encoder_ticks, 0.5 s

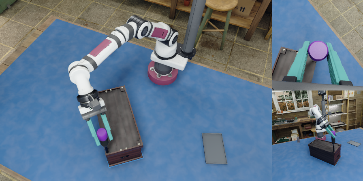R joints 15 43 52 14 83 82, 589 -16 306, 41 49 -77, 77 -64 0, 35. Camera 835 221 1068, -51 -24 -82, -42 91 0
2221,2538,2642,2202,2995,2983,35

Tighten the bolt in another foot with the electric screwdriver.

2219,2536,2655,2206,2980,2984,25
